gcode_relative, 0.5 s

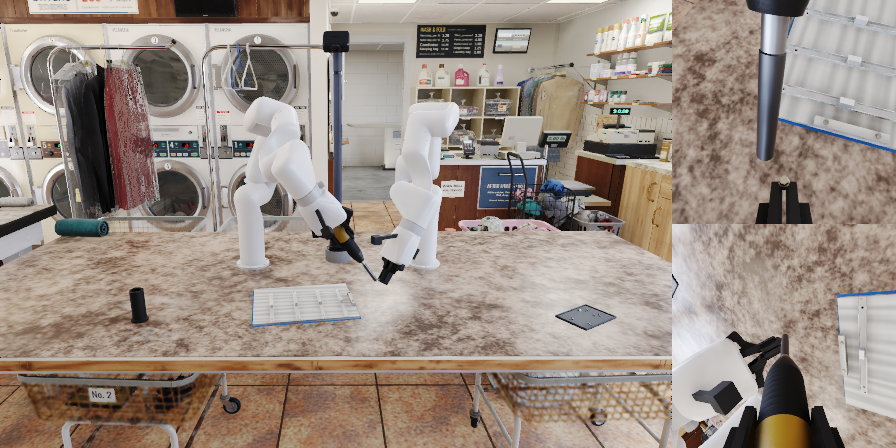R 492 10 251, -26 56 -79, -8 -82 -56, 36. L 439 143 107, 22 -47 -85, -91 -42 0, 2. Camera 1715 -6 627, -96 0 -27, 0 100 0

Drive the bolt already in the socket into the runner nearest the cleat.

T1 G91 G1 X0.0 Y0.0 Z0.0 A0.0 B0.0 C0.0 S1.1
T2 G91 G1 X0.0 Y0.0 Z0.0 A0.0 B0.0 C0.0 S0.0
